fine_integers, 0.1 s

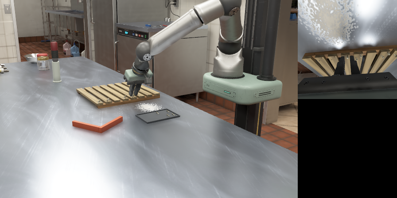R 544 -38 48, 1 -48 -88, 100 1 0, 14. Base. Camera 1164 1214 455, -46 -83 -30, -87 49 0
54395,-3757,4774,19247,19484,-4938,1386,0,0,0

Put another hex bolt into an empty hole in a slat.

54336,-3127,6304,19593,19848,-4458,1386,5,6,0
